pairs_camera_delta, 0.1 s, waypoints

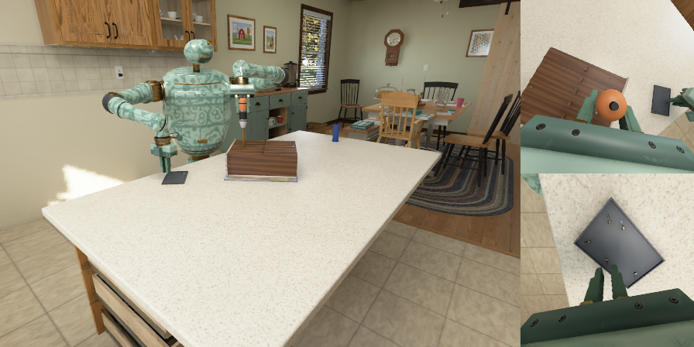R -418 -14 1296, 0 94 35, 89 16 -42, 14. L -78 -280 1308, 6 98 -20, -99 4 -11, 35. Base. Camera 1240, 0 -94 -35

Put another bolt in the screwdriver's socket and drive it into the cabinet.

R: position x=+1 y=+1 z=+0 rotation rx=+0.1 ry=+0.2 rz=-0.1 grip=+1 | L: position x=+0 y=+5 z=+1 rotation rx=+0.4 ry=+0.0 rz=+0.0 grip=-35 | base forward=+0 left=+0 turn_left=+0.0
